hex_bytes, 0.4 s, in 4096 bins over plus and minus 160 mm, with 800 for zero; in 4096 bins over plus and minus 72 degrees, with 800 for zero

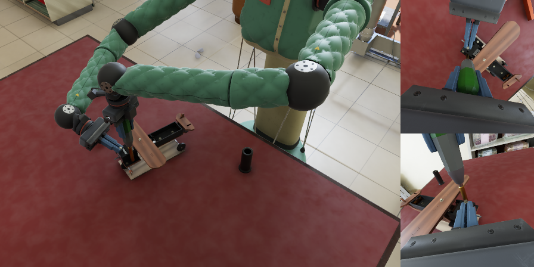R -279 933 769, 85 34 -41, -44 0 -90, 3. L -234 821 753, 1 100 -1, 48 0 88, 33. Camera 1057, 0 74 67, 100 0 0

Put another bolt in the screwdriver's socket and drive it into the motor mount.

7ED7F48077FF800800FFF7F67FE813800800801D14
